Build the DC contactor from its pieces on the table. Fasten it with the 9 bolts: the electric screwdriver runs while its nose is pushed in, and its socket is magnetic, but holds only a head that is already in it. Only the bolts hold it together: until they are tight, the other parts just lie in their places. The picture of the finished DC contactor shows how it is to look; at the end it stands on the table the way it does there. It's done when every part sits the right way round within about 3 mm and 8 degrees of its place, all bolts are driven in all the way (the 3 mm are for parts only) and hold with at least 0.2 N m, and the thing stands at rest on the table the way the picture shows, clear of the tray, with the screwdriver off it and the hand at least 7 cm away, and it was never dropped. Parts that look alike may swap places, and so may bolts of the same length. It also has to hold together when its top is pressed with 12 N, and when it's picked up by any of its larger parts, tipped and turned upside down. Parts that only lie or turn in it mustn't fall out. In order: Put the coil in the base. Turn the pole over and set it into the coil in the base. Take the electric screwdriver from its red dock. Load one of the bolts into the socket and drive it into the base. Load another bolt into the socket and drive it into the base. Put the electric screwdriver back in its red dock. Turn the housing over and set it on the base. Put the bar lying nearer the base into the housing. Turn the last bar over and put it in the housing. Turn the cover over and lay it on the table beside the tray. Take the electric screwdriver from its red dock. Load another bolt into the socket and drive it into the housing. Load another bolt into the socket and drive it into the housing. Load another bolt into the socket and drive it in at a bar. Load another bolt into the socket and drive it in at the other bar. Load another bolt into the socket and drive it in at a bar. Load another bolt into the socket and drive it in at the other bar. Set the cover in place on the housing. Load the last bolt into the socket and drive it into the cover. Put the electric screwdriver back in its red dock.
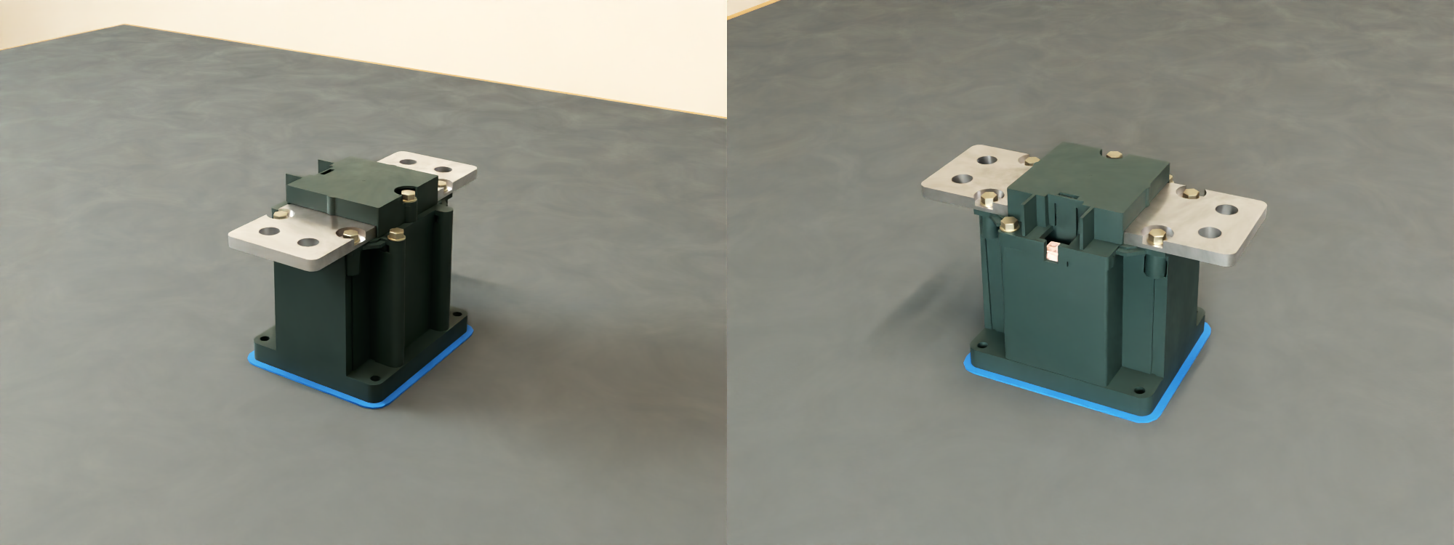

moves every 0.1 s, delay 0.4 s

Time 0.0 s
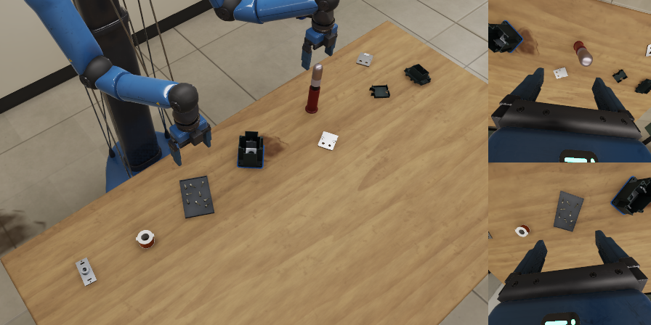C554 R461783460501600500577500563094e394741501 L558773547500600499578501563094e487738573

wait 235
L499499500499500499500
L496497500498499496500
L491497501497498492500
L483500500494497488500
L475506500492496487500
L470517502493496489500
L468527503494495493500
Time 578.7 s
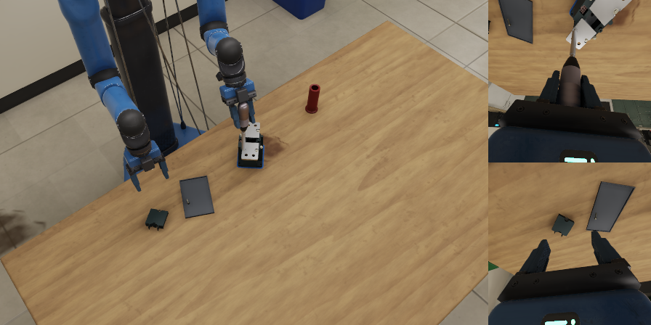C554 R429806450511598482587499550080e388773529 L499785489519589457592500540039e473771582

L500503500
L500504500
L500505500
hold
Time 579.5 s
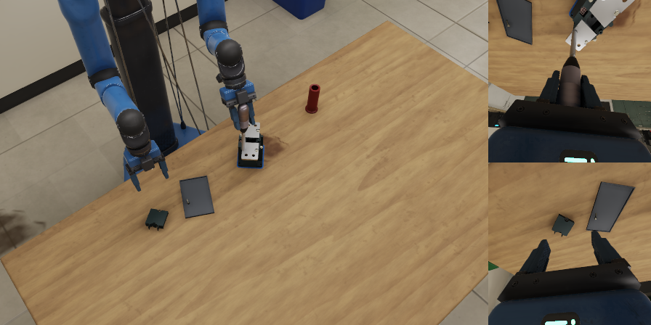C554 R429806451511598482587499550080e388773529 L499787489519588457592500540039e473771583

hold
hold
L500504500
hold
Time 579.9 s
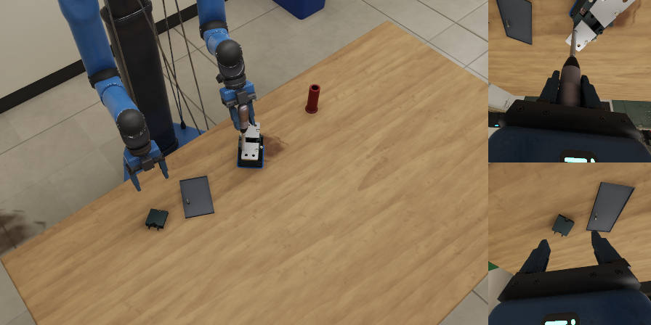C554 R428806451511598482587499550080e388773529 L499787489519588457592500540039e473771583

hold
L500504501
hold
hold
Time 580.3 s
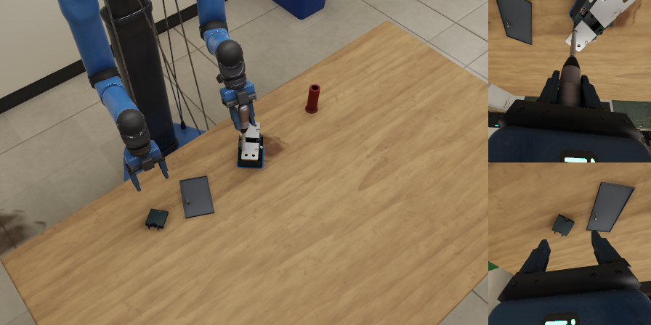C554 R428806451511598482587499550080e388773529 L499787489519588457592500540039e473771583

L500504500
hold
hold
L500504501
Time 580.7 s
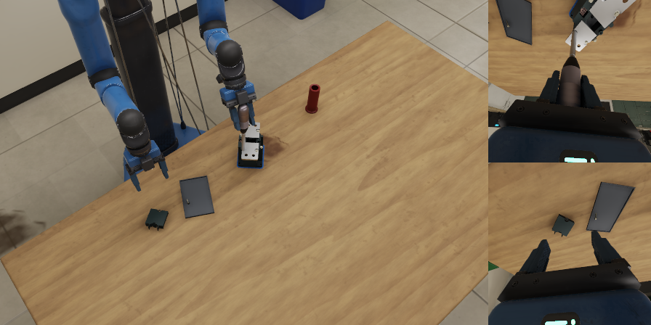C554 R428806451511598482587499550080e388773529 L499788489519588457592500540039e473771584

hold
hold
L500504500
hold
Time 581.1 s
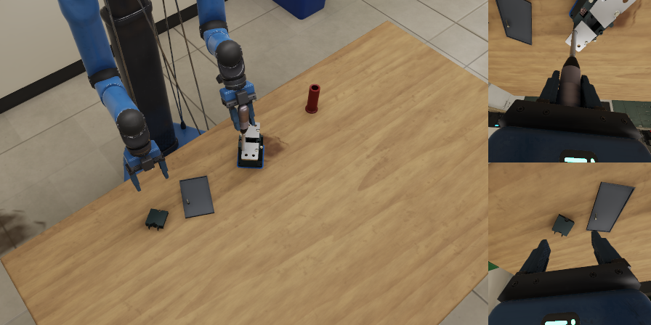C554 R428806451511598482587499550080e388773529 L499788489519588457592500540039e473771584

hold
L500504500
hold
hold
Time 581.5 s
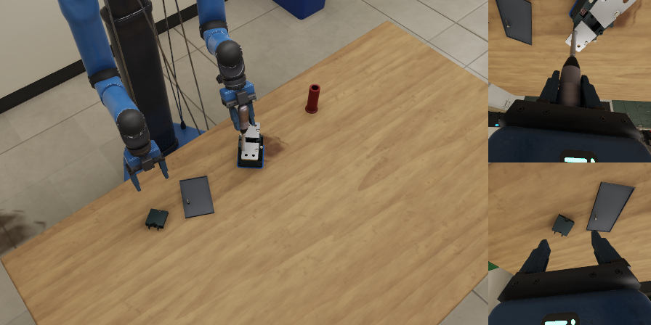C554 R428806451511598482587499550080e388773529 L499788489519588457592500540039e473771584

hold
hold
hold
hold
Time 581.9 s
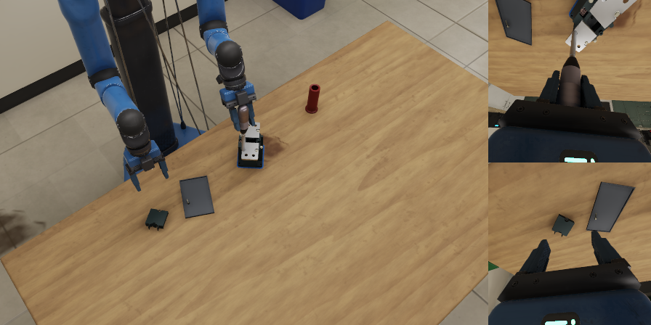C554 R428806451511598482587499550080e388773529 L499788489519588457592500540039e473771584

L500503501
L500504501
hold
hold
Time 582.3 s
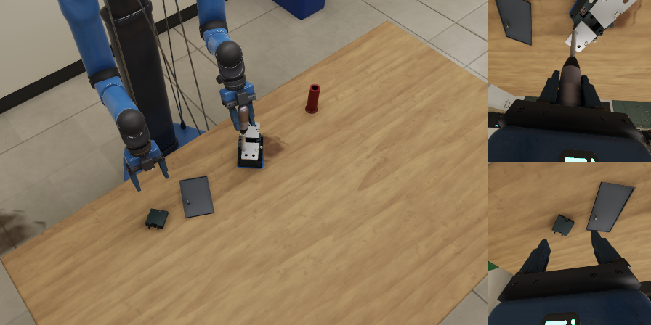C554 R429806451511598482587499550080e388773529 L499788489519588457592500540039e473771584

hold
hold
L500504500
hold
